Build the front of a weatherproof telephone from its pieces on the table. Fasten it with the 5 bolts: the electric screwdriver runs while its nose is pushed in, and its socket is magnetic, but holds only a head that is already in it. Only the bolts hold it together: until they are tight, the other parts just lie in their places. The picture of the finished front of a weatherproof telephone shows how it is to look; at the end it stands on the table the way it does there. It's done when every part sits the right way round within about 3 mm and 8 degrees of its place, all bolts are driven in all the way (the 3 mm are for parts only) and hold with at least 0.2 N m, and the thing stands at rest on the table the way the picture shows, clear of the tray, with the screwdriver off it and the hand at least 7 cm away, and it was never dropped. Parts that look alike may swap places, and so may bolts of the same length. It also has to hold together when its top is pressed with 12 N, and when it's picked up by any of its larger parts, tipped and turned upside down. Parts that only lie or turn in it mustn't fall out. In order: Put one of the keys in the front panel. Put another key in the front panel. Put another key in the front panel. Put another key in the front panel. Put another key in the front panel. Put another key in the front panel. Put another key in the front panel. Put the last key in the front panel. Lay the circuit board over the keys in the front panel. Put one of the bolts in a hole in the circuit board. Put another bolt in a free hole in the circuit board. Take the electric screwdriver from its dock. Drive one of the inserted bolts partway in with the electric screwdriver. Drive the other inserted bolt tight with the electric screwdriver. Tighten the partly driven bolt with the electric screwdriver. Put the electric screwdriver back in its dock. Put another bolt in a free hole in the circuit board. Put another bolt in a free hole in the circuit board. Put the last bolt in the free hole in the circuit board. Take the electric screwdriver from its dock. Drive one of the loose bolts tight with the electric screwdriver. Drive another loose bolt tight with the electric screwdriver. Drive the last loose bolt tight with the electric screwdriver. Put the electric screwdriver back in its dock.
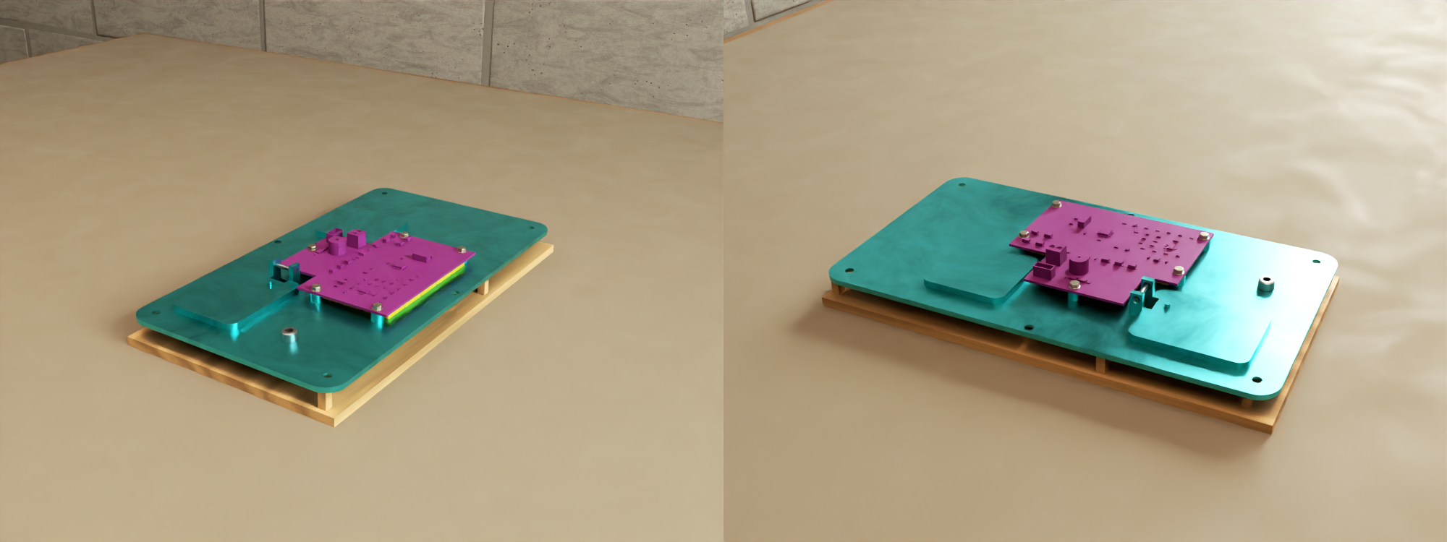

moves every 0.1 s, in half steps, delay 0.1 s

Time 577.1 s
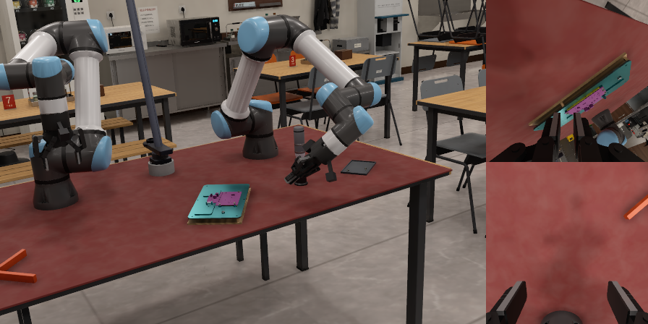C517 R365612624499600500414499449081 L532643656426567509447451430014

L586500563462536477500
L580502566466536475500
L579502568469538475500
L581502572469542475503
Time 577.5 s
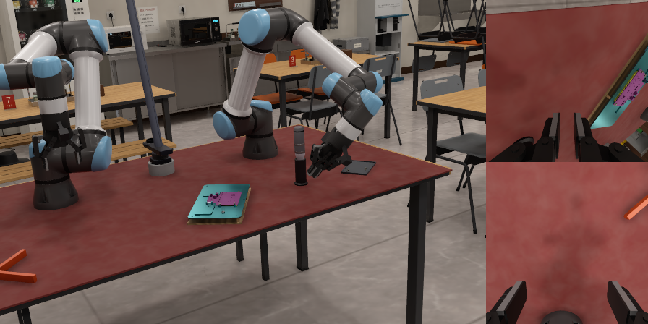C517 R365612624499600500414499449081 L551643670440580506424447462014

L581502572471542476503
L580504573473542476503
L574506579477546473495
L563512583482546474500
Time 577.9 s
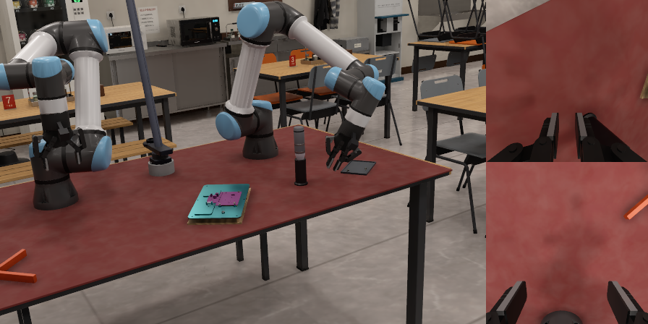C517 R365612624499600500414499449081 L569644686457590504410457499017

L555516590483548473500
L543518593484548474500
L537518599487548473500
L534520599489548475500
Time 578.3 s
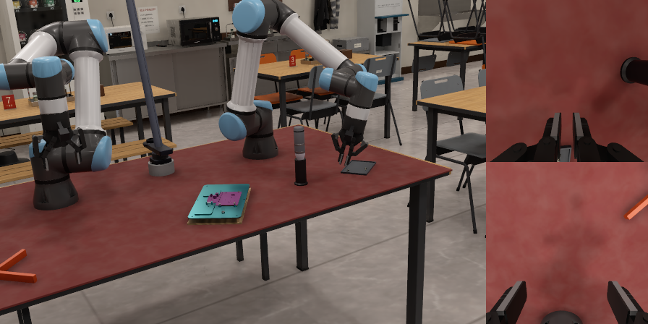C517 R365612624499600500414499449081 L580647706476597504410476537012

L534520599489548475500
L533520594489544475500
L526522573491536479500
L516528546495524486500
